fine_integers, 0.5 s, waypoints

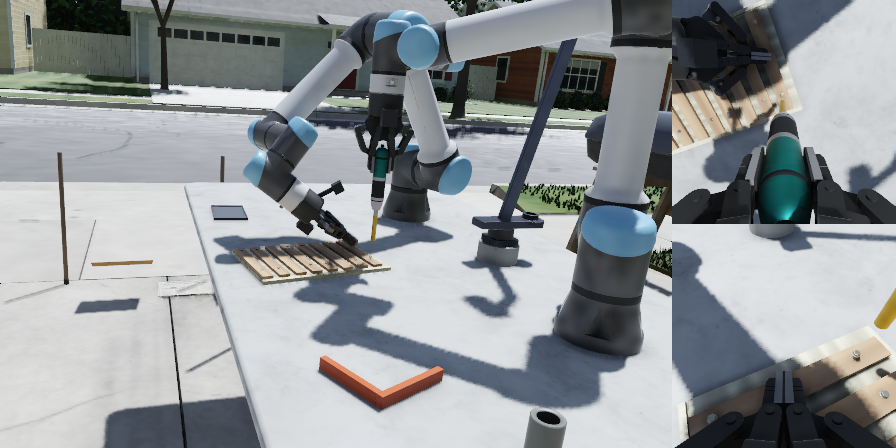R 378 -73 43, -79 21 -57, 26 97 0, 0. L 346 8 244, -1 1 -100, -98 18 1, 30. Camera 846 1184 443, -31 -91 -26, -95 31 7
37829,-7313,4332,-2850,-21656,-1468,0,34635,801,24421,-20132,24096,154,2979

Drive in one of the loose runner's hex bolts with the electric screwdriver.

37827,-7319,4334,-2853,-21653,-1473,10,34892,433,22455,-20160,24133,41,34
